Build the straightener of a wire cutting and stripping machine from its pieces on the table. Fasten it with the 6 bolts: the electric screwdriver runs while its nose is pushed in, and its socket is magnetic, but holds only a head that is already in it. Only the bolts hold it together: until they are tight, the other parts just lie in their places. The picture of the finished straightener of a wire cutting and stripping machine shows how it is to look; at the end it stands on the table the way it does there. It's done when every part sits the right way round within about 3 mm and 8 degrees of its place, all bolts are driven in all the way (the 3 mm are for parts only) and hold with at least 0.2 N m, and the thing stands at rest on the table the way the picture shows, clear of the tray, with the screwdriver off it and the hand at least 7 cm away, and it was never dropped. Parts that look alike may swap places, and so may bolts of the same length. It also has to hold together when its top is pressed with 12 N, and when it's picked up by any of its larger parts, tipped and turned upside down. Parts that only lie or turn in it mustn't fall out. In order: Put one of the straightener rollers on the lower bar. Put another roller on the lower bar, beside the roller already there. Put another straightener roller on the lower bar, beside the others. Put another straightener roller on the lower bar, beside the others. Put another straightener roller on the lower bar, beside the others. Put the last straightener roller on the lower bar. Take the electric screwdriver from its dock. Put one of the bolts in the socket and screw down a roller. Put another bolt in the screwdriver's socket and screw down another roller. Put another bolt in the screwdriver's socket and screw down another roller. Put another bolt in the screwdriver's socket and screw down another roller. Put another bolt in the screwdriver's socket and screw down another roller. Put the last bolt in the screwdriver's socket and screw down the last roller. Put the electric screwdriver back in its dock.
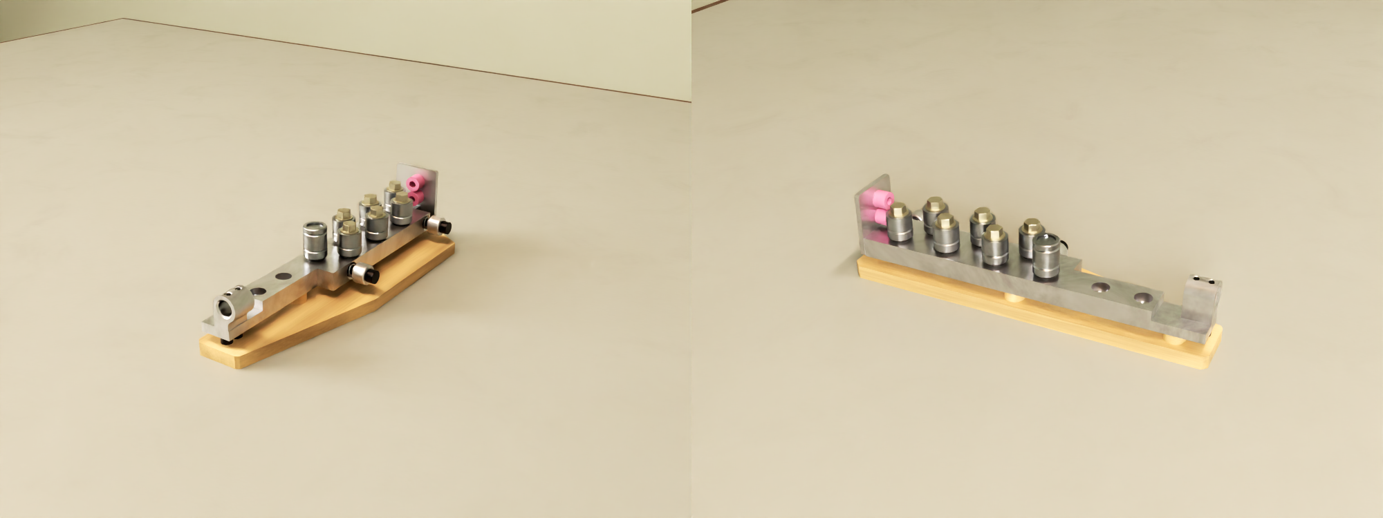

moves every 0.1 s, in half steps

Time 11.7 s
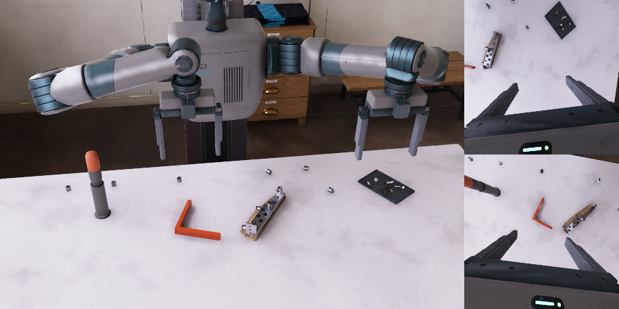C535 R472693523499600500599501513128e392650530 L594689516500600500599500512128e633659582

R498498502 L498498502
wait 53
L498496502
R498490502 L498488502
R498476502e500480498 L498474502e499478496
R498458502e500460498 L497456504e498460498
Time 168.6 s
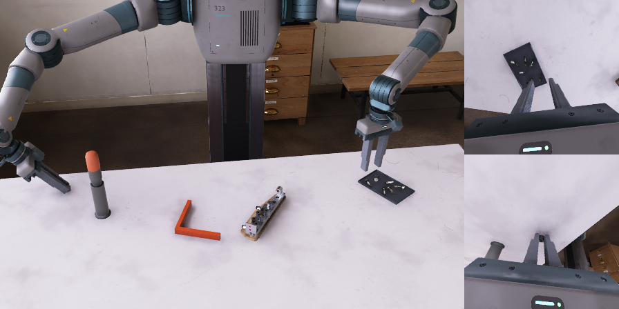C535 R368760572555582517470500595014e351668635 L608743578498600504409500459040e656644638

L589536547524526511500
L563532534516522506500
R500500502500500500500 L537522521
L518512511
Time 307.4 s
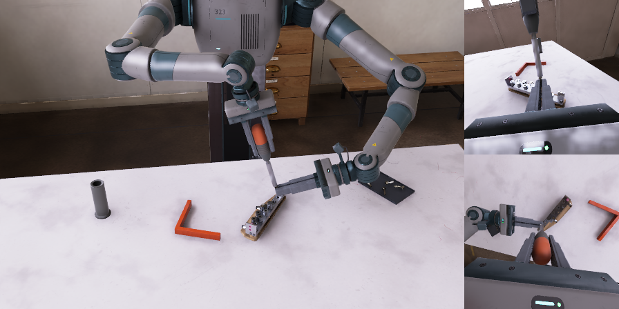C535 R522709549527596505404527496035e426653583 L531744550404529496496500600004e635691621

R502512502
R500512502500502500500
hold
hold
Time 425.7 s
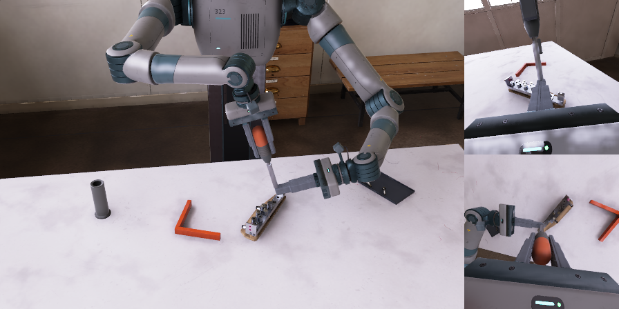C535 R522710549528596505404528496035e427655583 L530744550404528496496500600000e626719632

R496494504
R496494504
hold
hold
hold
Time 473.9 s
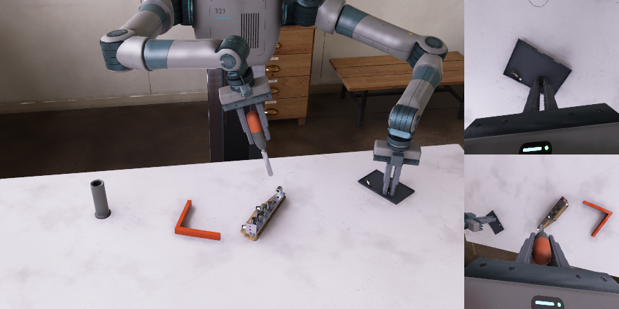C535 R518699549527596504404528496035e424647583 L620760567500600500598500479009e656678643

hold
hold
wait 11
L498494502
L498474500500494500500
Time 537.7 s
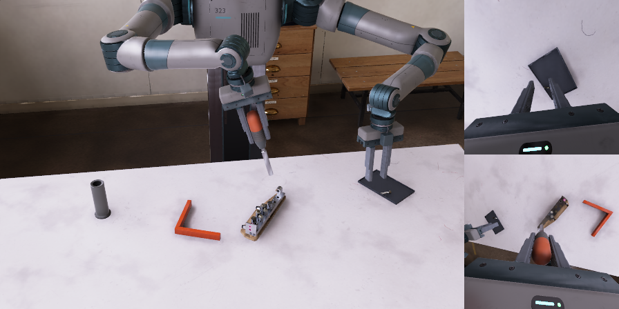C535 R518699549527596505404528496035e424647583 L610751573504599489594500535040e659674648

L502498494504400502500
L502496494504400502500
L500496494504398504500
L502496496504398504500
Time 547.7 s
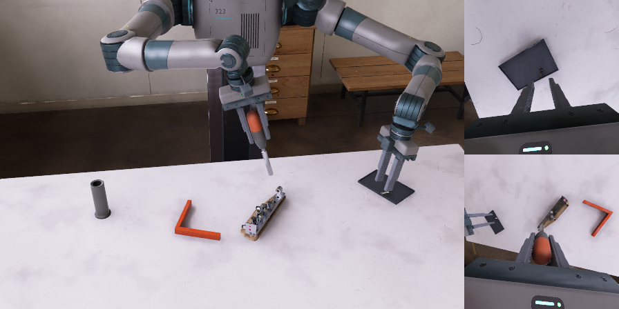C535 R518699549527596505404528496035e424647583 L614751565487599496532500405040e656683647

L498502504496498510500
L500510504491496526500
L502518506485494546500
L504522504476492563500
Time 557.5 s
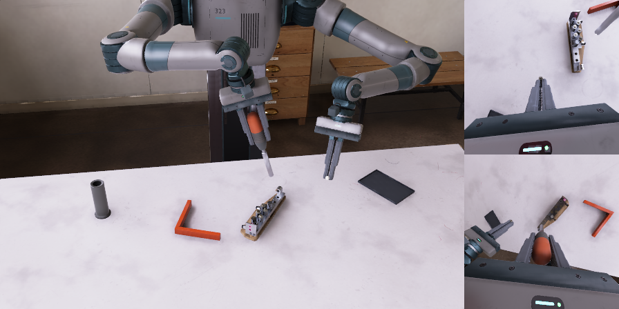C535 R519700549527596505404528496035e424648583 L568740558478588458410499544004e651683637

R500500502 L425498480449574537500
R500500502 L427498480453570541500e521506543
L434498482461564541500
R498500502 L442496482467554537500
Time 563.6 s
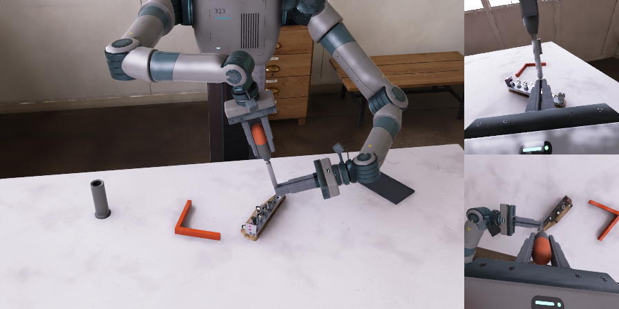C535 R522709549528596505404528496035e426653583 L530744550404528497496500600004e628715631

R500512504
R500512504
hold
hold
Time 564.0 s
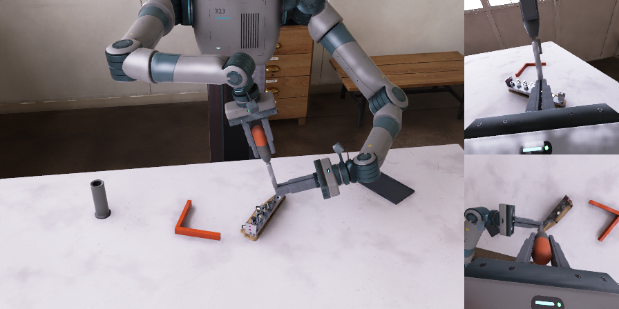C535 R522710549528596504404528496035e426654583 L530744550404528497497500600004e628715631

hold
hold
hold
R498498504
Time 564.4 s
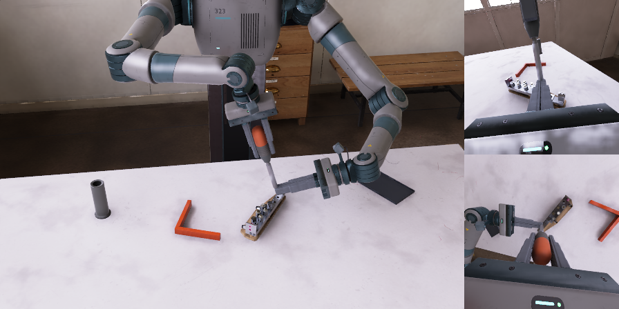C535 R522710549528596504404528496035e426654583 L530744550404528497497500600000e627715631

R498496502
R496492502
hold
hold
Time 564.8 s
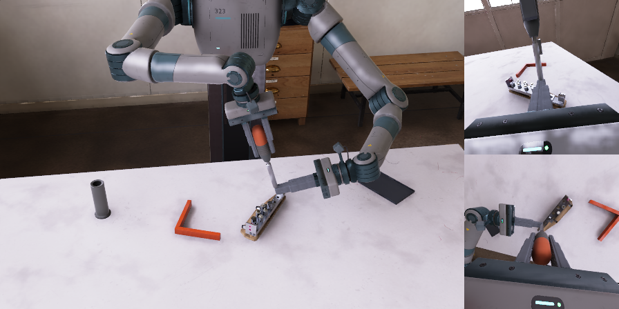C535 R522710549527596505404528496035e427654583 L530743550404527496496500600000e628715631

hold
hold
hold
hold
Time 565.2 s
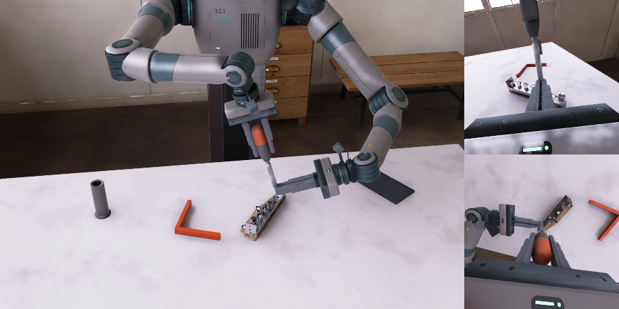C535 R522710549528596505404528496035e426654583 L530743550404527496496500600004e628715631

hold
R498496504500500500500
hold
hold
R498498502
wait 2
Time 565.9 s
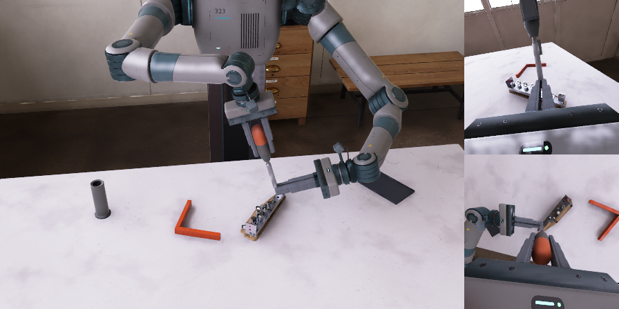C535 R522710549528596505404528496035e426654583 L530743550404527497496500600004e627715631

hold
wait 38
L498498502500500500515
L498498502500500500512
hold
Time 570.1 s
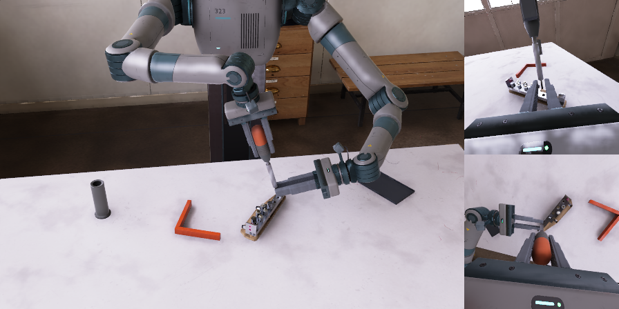C535 R522710549527596505404528496035e426654583 L530743550404527496496500600016e627715631

hold
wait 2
R492490502
R478486499
R466482487 L498504504500500496500
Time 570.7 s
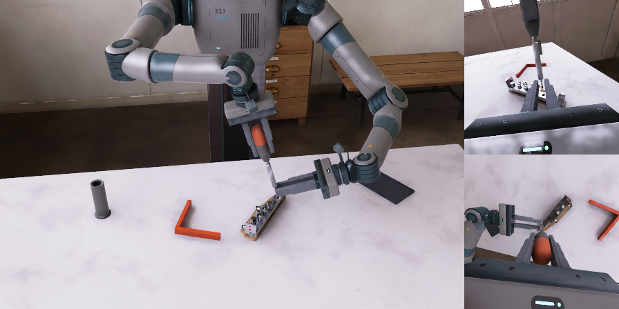C535 R521709549527596505404528496035e426654583 L530743550404527497496500600016e627715631

R457486463 L496516504500500488500
R454490441 L494526504501500480484
R452494425 L496534504501500476500
R454496417 L496534504501500478500
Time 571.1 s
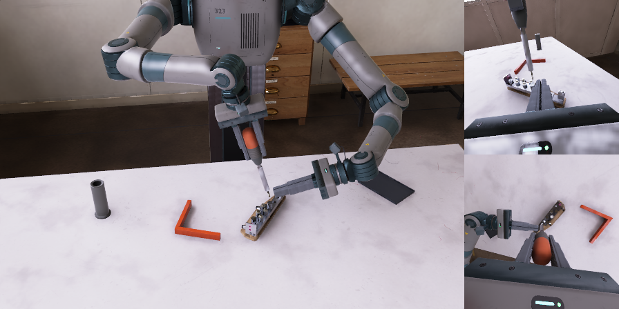C535 R515708542528596505404528496035e424653583 L530747550406534497496500600000e628713630

R454498413 L498530504
R456500415 L498524504
R460502417 L498520504
R468508431 L498514504
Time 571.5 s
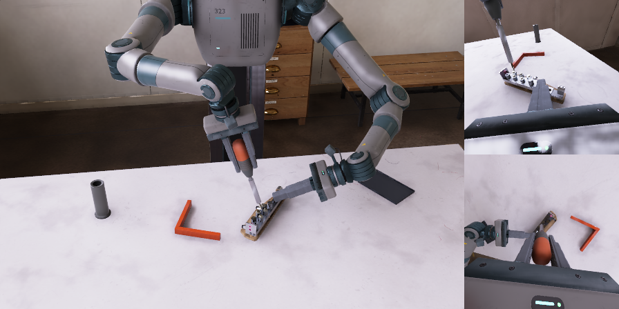C535 R508709528528596506404528496035e427653583 L529751550408540497496500600000e628713629

R477516453 L498510504
R485518476
R492514490
hold
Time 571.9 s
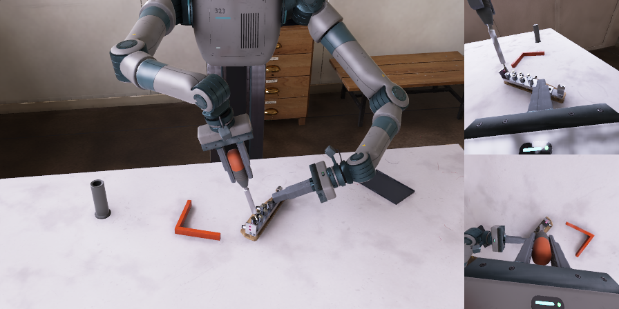C535 R506711522528596505404528496035e430654582 L529752550408540497496500600000e628713629

L498508502
hold
hold
hold
L500508504
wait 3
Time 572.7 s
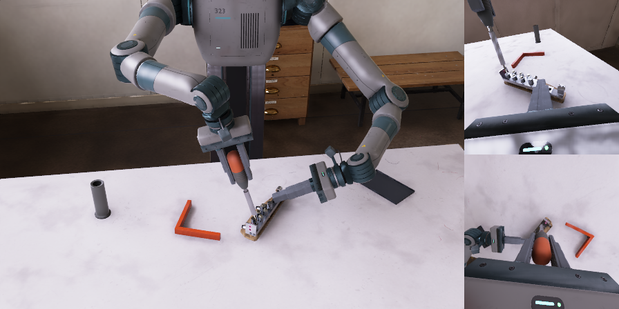C535 R506712521528596505404528496035e430654582 L529752550408539497496500600000e627714629

hold
hold
hold
hold
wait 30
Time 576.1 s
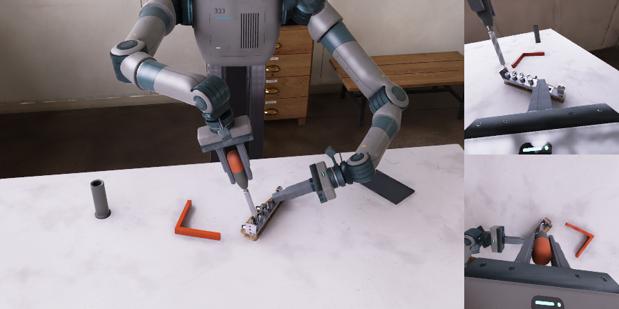C535 R506712521528596505404528496035e430654582 L529752550408539497496500600000e627714629

hold
hold
hold
hold
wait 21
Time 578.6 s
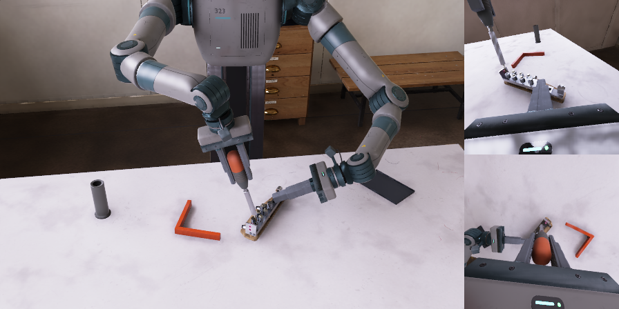C535 R506712521528596505404528496035e430654582 L529752550408539497496500600000e627714629

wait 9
R496500502
R496504500
R496506500
R496506500
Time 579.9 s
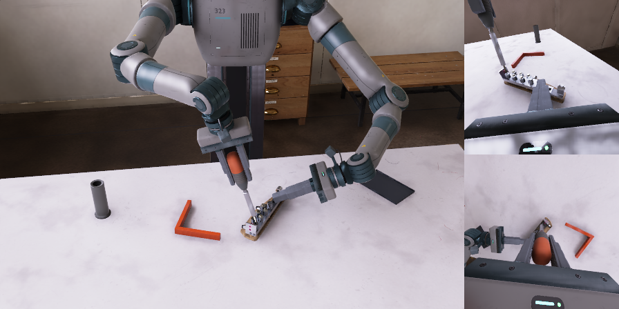C535 R505713521528596505404528496035e430655582 L529752550408539497496500600000e627714629

R498506502
R498504502
R498504502
hold
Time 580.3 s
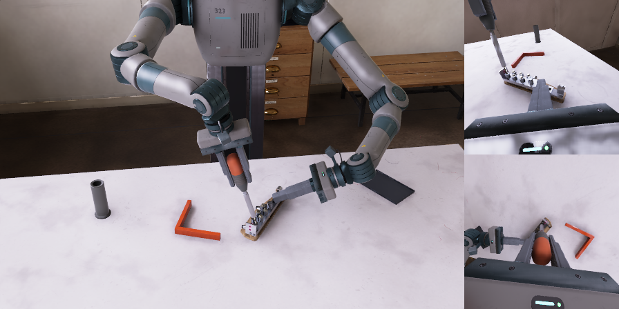C535 R505714521527596505404528496035e430655582 L529752550408539497496500600000e627713629

R496500502
hold
R498498502500500502500
R502496502500500504500
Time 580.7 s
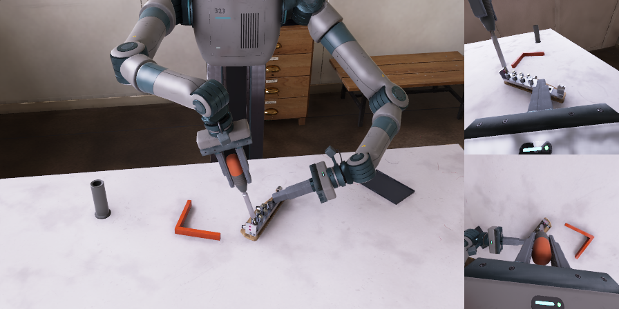C535 R505714521527596505404527496035e430656582 L529752550408539497496500600000e627713629

R508494502500500510500
R514492502500500516500
R522492503497500520500
R530492505497500524500
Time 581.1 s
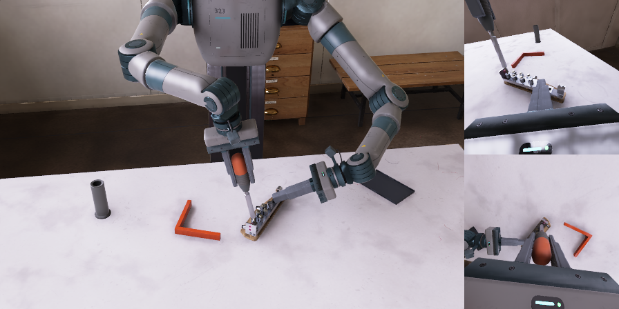C535 R508714521519598505402520496035e435654582 L529752550408539497496500600000e627713629

R534492503497500526500
R536494505499500526500
R534494505499500524500
R528496505497500520500
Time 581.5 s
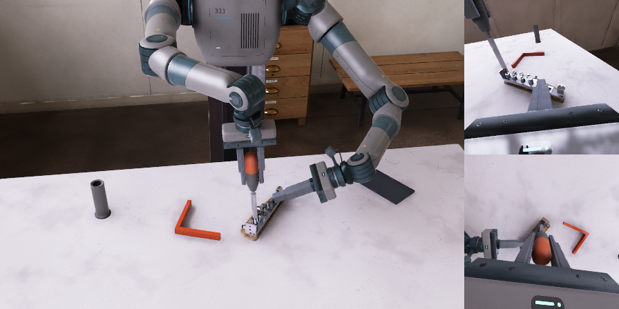C535 R513714522506600504400506496035e449650582 L529752550408539497496500600000e627713629

R520496503498500516500
R512496502
hold
hold
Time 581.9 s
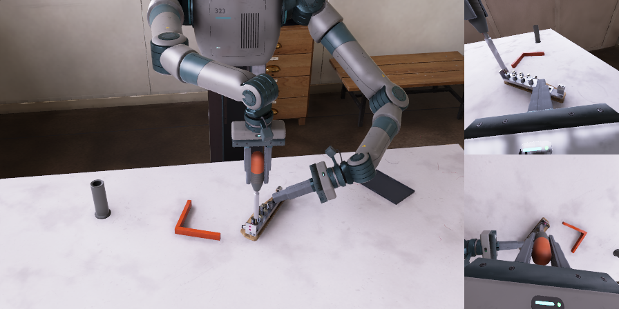C535 R516714522500600504400501496035e457649582 L530752550408539497496500600000e627713629

hold
hold
hold
hold
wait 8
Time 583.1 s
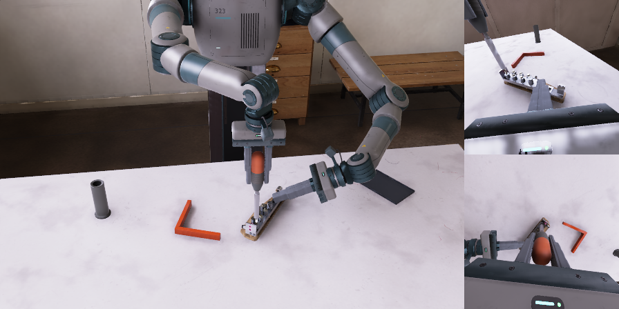C535 R516714522500600504400500496035e457649582 L529752550408539497496500600000e627713629

hold
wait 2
R498498502
R498500502
R498504502
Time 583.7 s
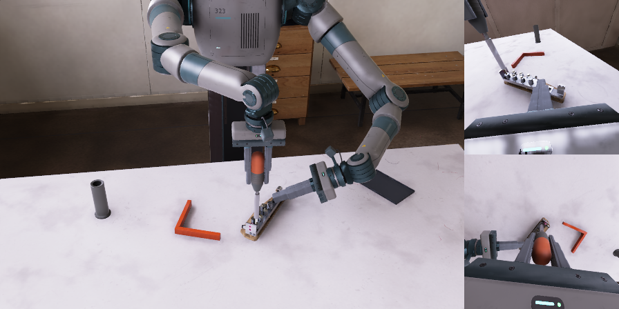C535 R516714521500600504400500496035e457649582 L529752550408539497496500600000e627713629

R498506504
R498508504
R498510504
R498510502
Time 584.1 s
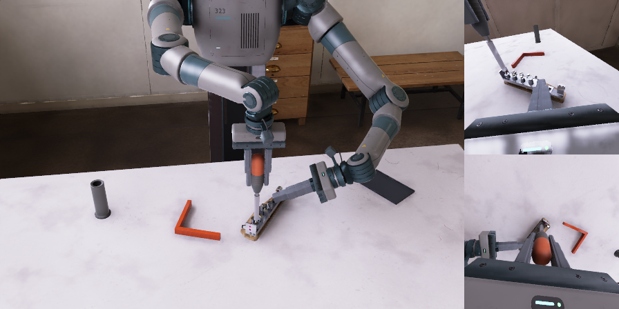C535 R516716522500600504400500496035e457650582 L529752550408539497496500600000e627713629

R498508502
R498506502
hold
R498502502
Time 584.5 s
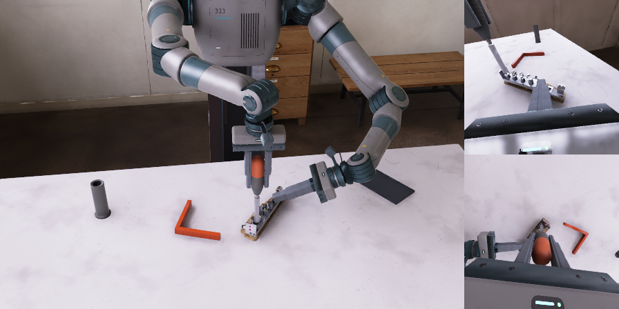C535 R516717522500600504400500496035e457651582 L529752550408539497496500600000e627713629

hold
hold
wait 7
R496498504
hold
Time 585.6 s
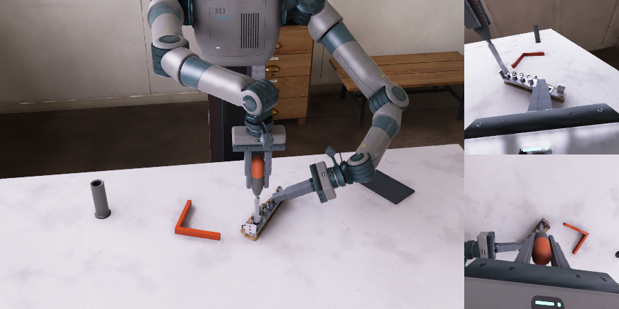C535 R516717521500600503400500496035e457651582 L529752550408539497496500600000e627713629

R496498502
R496498500
hold
R500498500
